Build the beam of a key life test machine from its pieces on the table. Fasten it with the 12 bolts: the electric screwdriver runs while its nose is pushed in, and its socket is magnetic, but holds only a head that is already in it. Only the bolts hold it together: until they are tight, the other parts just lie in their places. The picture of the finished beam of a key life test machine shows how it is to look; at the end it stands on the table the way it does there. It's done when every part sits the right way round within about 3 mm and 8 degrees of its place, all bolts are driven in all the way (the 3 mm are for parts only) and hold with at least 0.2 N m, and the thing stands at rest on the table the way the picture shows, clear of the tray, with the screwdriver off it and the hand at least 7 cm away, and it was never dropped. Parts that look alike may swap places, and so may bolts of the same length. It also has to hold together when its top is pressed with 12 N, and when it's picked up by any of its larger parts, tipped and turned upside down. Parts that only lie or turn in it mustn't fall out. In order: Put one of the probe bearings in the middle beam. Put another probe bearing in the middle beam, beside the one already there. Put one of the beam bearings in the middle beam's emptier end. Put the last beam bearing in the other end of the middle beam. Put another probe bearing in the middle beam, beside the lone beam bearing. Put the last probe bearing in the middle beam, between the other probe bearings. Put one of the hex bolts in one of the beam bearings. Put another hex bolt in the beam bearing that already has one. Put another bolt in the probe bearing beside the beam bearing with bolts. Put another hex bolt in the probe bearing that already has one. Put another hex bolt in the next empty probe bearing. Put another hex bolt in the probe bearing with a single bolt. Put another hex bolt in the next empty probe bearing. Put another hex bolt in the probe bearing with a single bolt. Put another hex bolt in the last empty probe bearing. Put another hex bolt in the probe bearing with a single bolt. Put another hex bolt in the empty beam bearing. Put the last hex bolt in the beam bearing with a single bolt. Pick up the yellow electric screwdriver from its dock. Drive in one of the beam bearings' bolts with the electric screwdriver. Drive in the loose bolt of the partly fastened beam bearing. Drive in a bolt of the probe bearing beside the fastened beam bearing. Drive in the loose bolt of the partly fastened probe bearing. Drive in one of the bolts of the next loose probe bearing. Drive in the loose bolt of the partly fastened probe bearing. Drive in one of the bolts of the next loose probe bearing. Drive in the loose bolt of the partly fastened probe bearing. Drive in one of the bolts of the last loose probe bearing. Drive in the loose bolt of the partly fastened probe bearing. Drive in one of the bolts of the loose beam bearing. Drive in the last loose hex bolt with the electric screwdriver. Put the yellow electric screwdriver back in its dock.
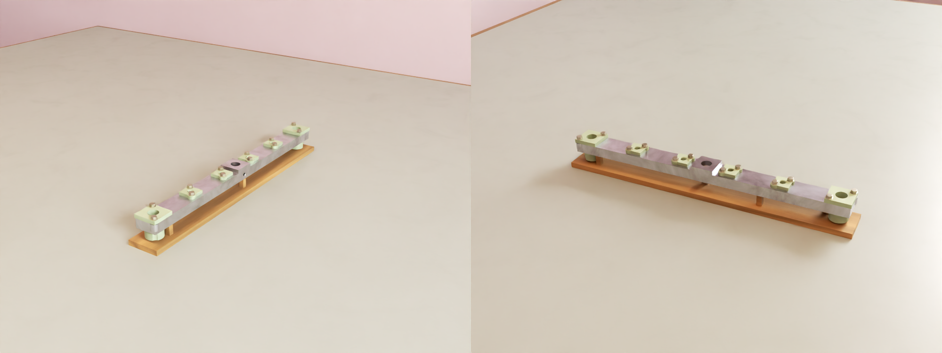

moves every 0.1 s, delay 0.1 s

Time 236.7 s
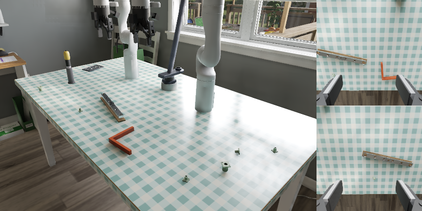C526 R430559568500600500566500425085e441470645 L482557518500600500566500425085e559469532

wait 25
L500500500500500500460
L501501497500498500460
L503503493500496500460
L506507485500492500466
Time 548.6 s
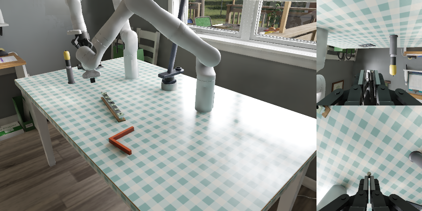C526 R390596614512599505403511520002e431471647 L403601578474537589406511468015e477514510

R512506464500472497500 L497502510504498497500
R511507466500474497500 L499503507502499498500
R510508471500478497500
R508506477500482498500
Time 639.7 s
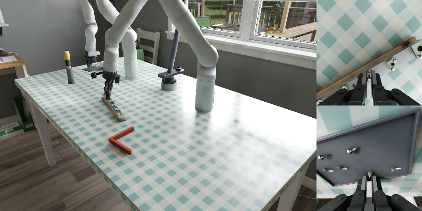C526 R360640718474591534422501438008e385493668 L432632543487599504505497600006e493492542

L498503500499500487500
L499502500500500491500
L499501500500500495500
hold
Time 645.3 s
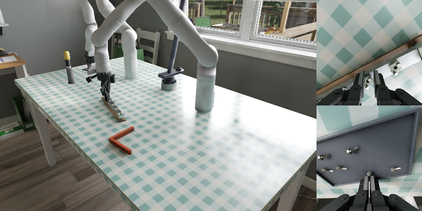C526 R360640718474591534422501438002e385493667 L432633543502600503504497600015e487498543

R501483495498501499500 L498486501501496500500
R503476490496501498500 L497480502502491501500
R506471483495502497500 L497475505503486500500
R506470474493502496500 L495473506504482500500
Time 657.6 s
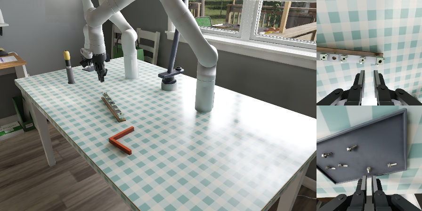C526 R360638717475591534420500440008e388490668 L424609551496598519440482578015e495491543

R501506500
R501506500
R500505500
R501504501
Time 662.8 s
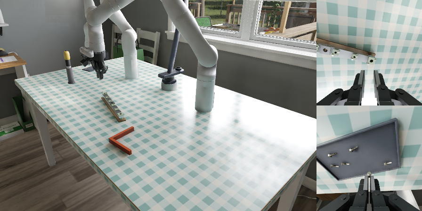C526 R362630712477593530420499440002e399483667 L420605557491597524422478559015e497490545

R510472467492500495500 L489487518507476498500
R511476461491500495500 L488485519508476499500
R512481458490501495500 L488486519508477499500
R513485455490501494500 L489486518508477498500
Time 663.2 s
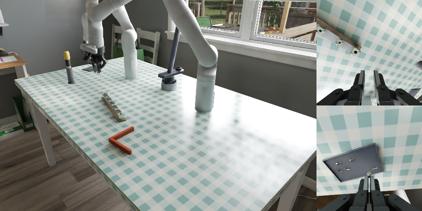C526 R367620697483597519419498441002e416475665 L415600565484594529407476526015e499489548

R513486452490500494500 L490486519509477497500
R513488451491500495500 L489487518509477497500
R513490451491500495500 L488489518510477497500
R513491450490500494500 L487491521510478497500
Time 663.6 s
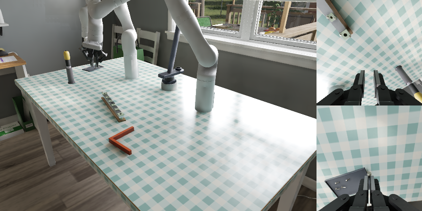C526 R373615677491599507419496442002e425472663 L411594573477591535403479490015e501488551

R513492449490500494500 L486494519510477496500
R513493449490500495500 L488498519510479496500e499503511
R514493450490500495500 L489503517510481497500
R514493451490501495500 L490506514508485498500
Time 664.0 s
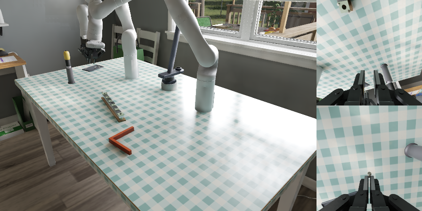C526 R378611656498600494418495443002e430471661 L405593581470587540410488458015e500490555

R514493450490501494500 L491508511506489498500
R514494450490500494500 L494508509504494498500
R514495450490500495500 L496507506502497499500
R514497450491500495500 L498504503
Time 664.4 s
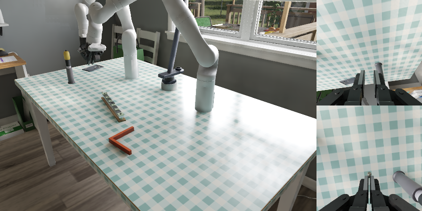C526 R384609635505598481417494444002e430471660 L402596585468585542415494448015e498492557

R515497450491500494500 L499502501
R514496451490501494500
R514495451490501495500
R513493452490500495500
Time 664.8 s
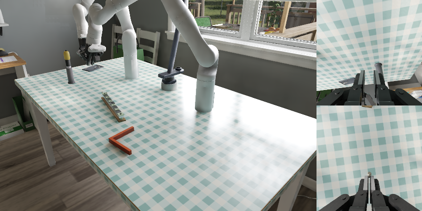C526 R390607615513594469416493446002e427472658 L402597585468585542415494448015e498492557

R513492454491500495500
R511492459491500495500 L500499500
R510494465493500496500
R507496474494501497500
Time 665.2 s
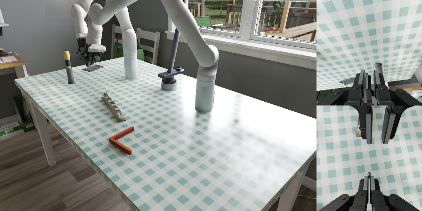C526 R395604598519589459416493446002e423472656 L402597585468585542415494448015e498492557

R506498482496500498500
R502498491
hold
hold
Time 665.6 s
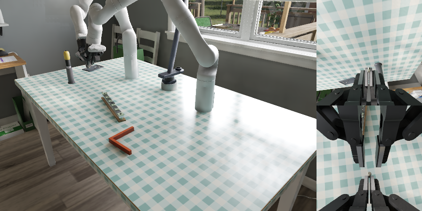C526 R396603593520587456416492447002e422473656 L402596585468585542415494448015e498492557

R500500500
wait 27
L499502501
L498505502500499501500
L498508504
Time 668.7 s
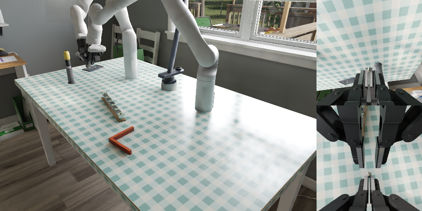C526 R397603593520587456416492447002e422473656 L401597585467585542415493447015e497492557

L498510505501499500500
L498510504
L498508502
L498504503
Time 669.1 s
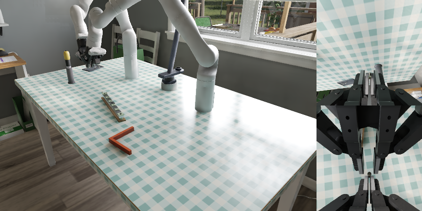C526 R397603593520587456416492447002e422473656 L401601587467585542416494447015e495494558

L498503502
hold
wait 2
L500500501500500500485
hold
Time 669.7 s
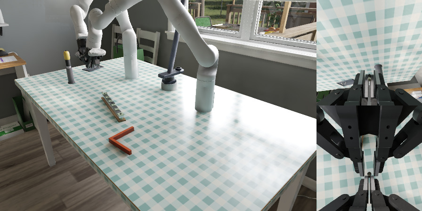C526 R396603593520587456416492447002e422473656 L400602587467584542416494446015e495494558

hold
hold
hold
R500500500
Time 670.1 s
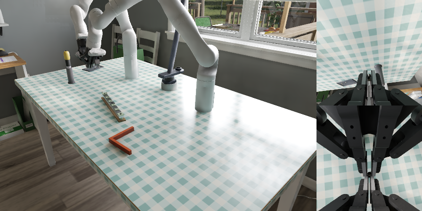C526 R397603593520587456416492447002e422473656 L400602587467584542416494446006e495494558

hold
hold
L500500500
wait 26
R500500500500500500514
R500500500500500500503
hold
R499501501500501499500 L501497498
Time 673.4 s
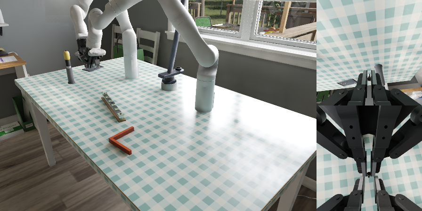C526 R396603593520587456416492447021e422473656 L400602588467584542416494447006e495494558

R497501504500502499500 L503494496499502501500
R495501509501505498500 L507489491497505502500
R493500513503509496500 L511486486494509503500
R491498518505514494500 L515484480491513504500
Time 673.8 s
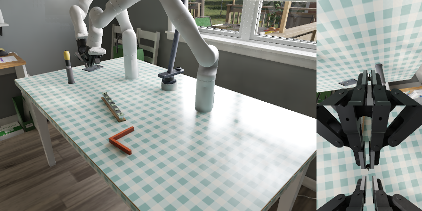C526 R395604596520587456413495451008e422473657 L402599585467585541413490451006e498491556

R488496522506517493500 L519486475488517505500
R489495525507520491500 L522491470486521505500
R489496526508522490500 L524496468486523505500
R491496527508523490500 L525502467486523505500
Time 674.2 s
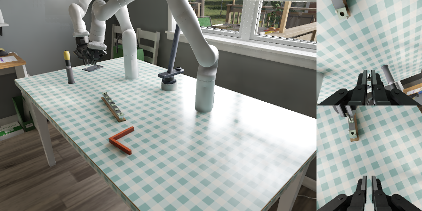C526 R391602605519589458403509476008e425472657 L411594574471589534405477479006e505486552

R491495527508524491500 L525507468486524505500e512491493
R492496528508524491500 L525509468486524504500
R492497527508524491500 L525510468486524503500
R493498528508524492500 L524512469486524502500
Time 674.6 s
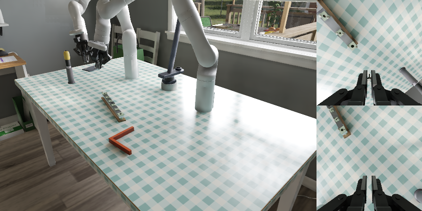C526 R387600617517591462404524513008e428471658 L422596560475593525406470518006e510482548

R493497527508524492500 L524514472487525502500
R494497528507524492500 L523516471487525502500
R493497527507524492500 L522520470488525501500
R494498528507524493500 L521522471488525500500
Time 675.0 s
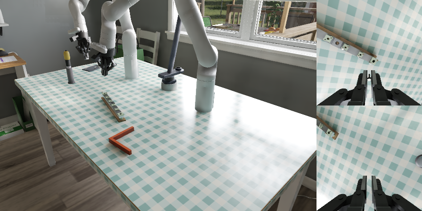C526 R384599629515593466418531548008e429471658 L432603548480597516421474556006e512480544

R494498527507524493500 L520524472488525500500
R494499527507525493500 L520526476489525499500
R493499527507525493500 L518528477489525498500
R494500528507525494500 L515529481490524498500
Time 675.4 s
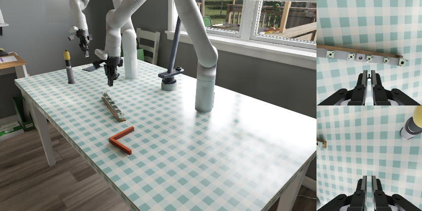C526 R381598640513594470445532577008e430471659 L440614536485599506448486584006e509482540

R494500529507525494500 L512530485491521498500
R495501529507525494500 L508527490493516499500
R495501530506525494500 L504522494495511499500
R496502529506525495500 L502514497497507499500
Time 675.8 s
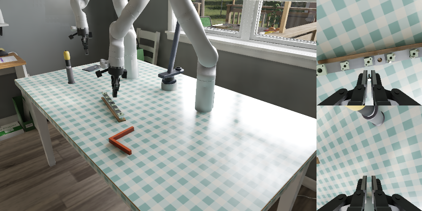C526 R379598652511596474480528594008e429471659 L445626530488599499474498597006e503485540

R495502529506525495500 L500508499
R495503528506525495500
R495503529506525496500 L500502500
R495503528506525496500
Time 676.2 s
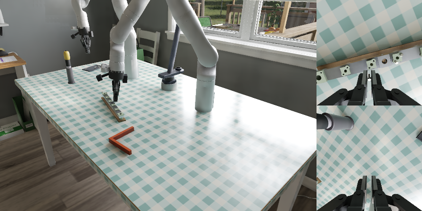C526 R377599665510597478518520596008e426472660 L445629530488599497478500598006e501487540

R495504528506525496500
R496506528505526496500
R496507528505526497500
R496508527505526497500
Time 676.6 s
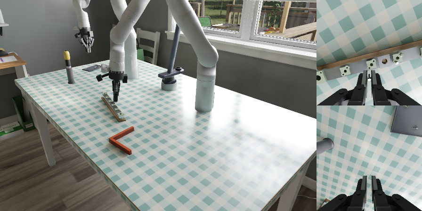C526 R375601677508598482554511583008e421473660 L445629530488599497478500598006e501487540

R496509527506526498500
R497511527505526498500
R497512525505525498500
R496514525505526498500
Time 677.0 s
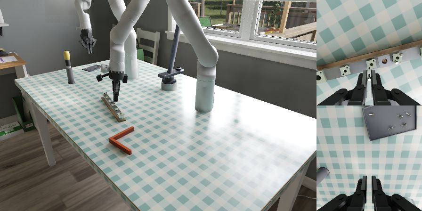C526 R373605688505599487582503557008e414475661 L445629530488599497478500598006e501486540

R496516524505526499500
R498517523504526499500
R498518521504526499500
R498521519504526500500
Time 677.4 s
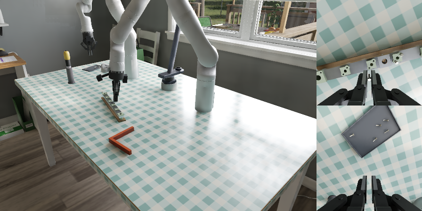C526 R372612698504600491598498522008e405479662 L445629530488599497478500598006e501486540

R499523516504526500500
R499525513504526500500
R499526510504526500500
R499526507504523501500
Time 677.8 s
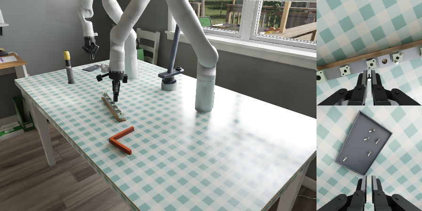C526 R371622705502600496599498483008e395485663 L445629530488599497478500598006e501486540

R499525505503520501500
R500522503502516501500
R500517502502512501500
R500511501501507501500
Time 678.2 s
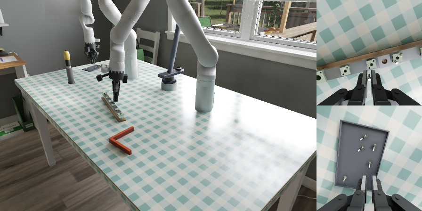C526 R371631707500600499591499459008e389489663 L445629530488599497478500598006e501486540

R500506500
hold
R500500500500500500500
hold
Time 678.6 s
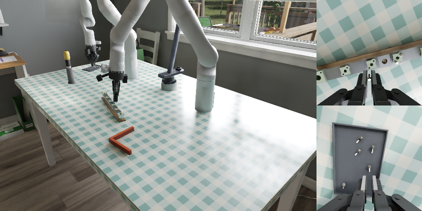C526 R371635707500600500588500453008e387491664 L445629530488599497478500598006e501487540

R499500500
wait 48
R500503500 L499501500500500501500
R500507501 L497503500500500502500
R501510501500501500500 L496505499500500503500
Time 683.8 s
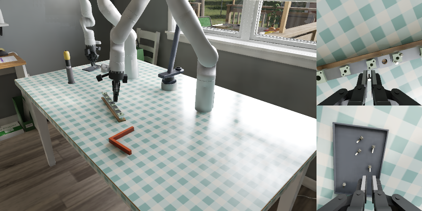C526 R371635707500600500588500453008e386492665 L445629530487599497478500598006e501487540

R501509501 L495507499500500503500
R501508500 L496506499
R500507500 L498504500500500501500
R501506500 L499502500
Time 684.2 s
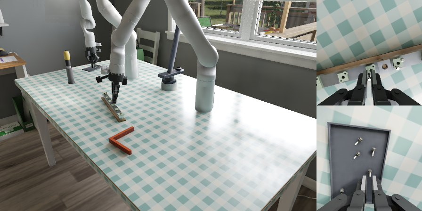C526 R371639707500600500588500452008e384494667 L443632529485599497478499598006e499488539

R501506500 L501502500500500499500
R500505500 L501502500500500498500
L502502501500500497500
R500503500 L501502501501500495500
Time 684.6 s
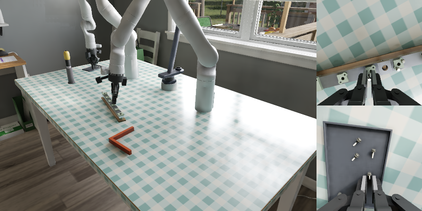C526 R371641707500600500588500452008e383494668 L443632529486599497478499598006e499488539

L500502500502500492500
L498503499503500488500
L497502499503500487500
L497501499503500488500
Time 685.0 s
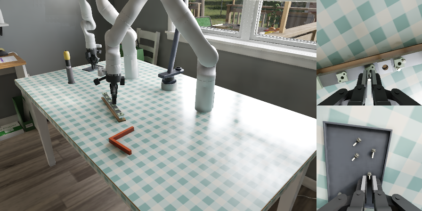C526 R371641707499600500588500452008e383494668 L443633529499600500478499598006e492493538

L498501499502500491500
L499501499501500495500
hold
hold
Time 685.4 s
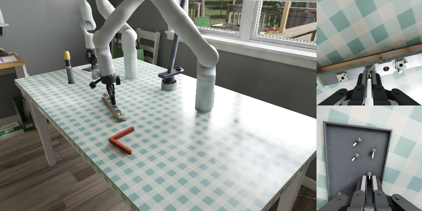C526 R371641707499600500588500452008e383494668 L442633529510600503478499597006e488497537

hold
L500500500
R500503500500500500495
hold
L500501500
L500502500
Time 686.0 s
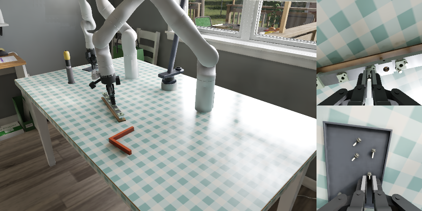C526 R371641707499600500588501452004e383494668 L442633529509600503478499597006e488497537

R500500500 L500503500
L500503500
L500502500
R499503499 L500502500
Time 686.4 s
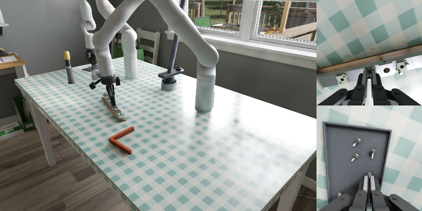C526 R371641707499600500588500452002e383494668 L442634529510600503478499597006e488497537

hold
hold
hold
hold
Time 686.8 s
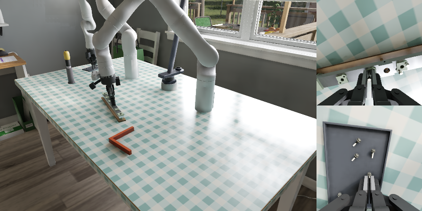C526 R371641707499600500588500452002e383494668 L442634529510600503478499597006e488497537

hold
hold
hold
hold
hold
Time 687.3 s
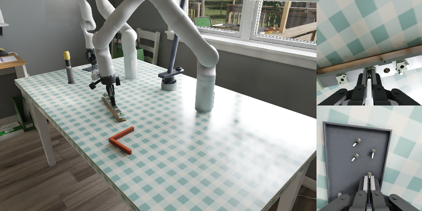C526 R371641707500600500588500452002e383494668 L442634529510600503478499597006e488497537

hold
hold
hold
hold
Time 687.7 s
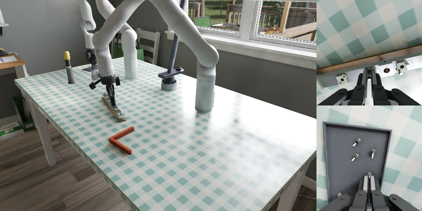C526 R371641707500600500588500452002e383494668 L442634529510600503478499597006e488497537

hold
hold
hold
hold
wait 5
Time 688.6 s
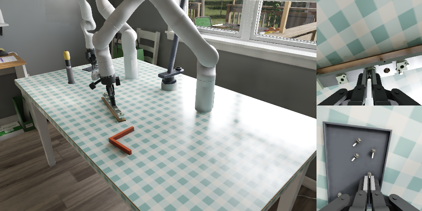C526 R371641707499600500588500452002e383494668 L442634529510600503478499597006e488497537

hold
hold
hold
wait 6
L500502501500500500515
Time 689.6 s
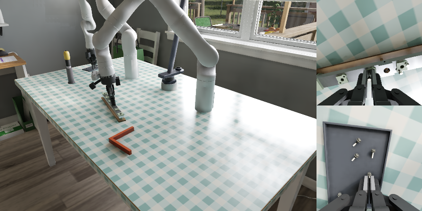C526 R371641707499600500588500452002e383494668 L442634529510600503478499597006e488497537

L500502501500500500509e499501504
hold
hold
R500502499
R500500499 L500499501
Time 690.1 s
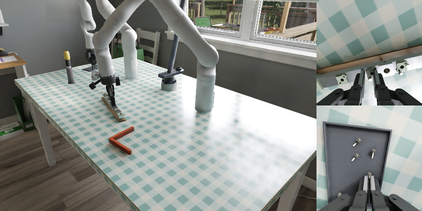C526 R371641707499600500588500452002e383494668 L442634529510600503478500597015e487497538

R500496498499500500500 L501495501
R500487495498502499500 L500489502500497502500
R499479493497505499500 L499483501500494503500
R500473486496508499500 L498479503500491505500
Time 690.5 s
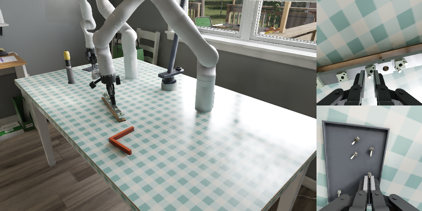C526 R371637706500600498587499450002e386492665 L442631530508600503475499597015e491494538

R501470479494510498500 L496476505500487507500
R501469471493511497500 L494476509500483509500
R502472464491513496500 L493477512500480511500
R504476458491514496500 L491478515501479512500
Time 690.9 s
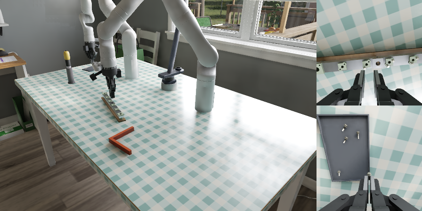C526 R372625696501599490578493438002e394486657 L440621532496600504456495589015e501487541

R505480455491514496500 L490479516502479512500
R505485451491513496500 L489482517503479512500
R504488450491513495500 L488483519504480512500
R506491449491513494500 L487485520505480512500
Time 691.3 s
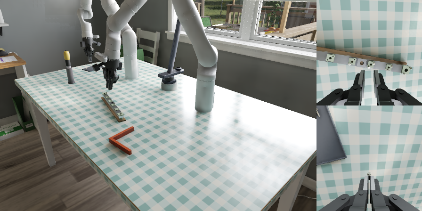C526 R374617677503597477563480425002e401482650 L435613540477597503432482571015e512481547

R506491449491514494500 L486485520506480512500
R505492449491514494500 L486486521507480512500
R504492450491513494500 L485487520507480512500
R503493451491512494500 L485488521508481512500
